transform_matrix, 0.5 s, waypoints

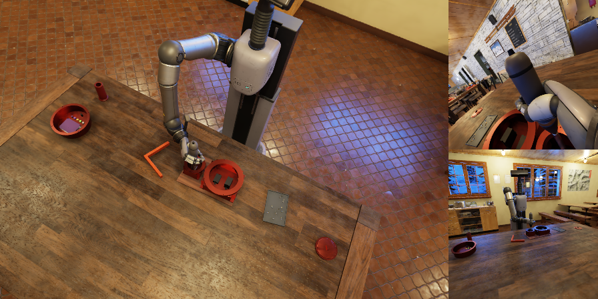R 471 9 168, -16 96 -22, 99 17 -1, 0, tips 14 43 100, 17 47 104, 4 44 102, -10 42 101. Base. Camera 975 259 1168, -50 -17 -85, -47 88 10
matrix: -0.030 0.986 -0.163 0.471 0.215 0.166 0.962 0.009 0.976 -0.006 -0.217 0.168; gripper: 0.000; thumb: 0.014 0.043 0.100; index: 0.017 0.047 0.104; middle: 0.004 0.044 0.102; ring: -0.010 0.042 0.101
base: 0.000 0.000 0.000

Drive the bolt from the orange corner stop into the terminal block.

matrix: -0.024 0.986 -0.164 0.471 0.213 0.166 0.963 0.007 0.977 -0.012 -0.215 0.165; thumb: 0.020 0.061 0.089; index: 0.016 0.026 0.093; middle: 0.004 0.043 0.101; ring: -0.009 0.041 0.101
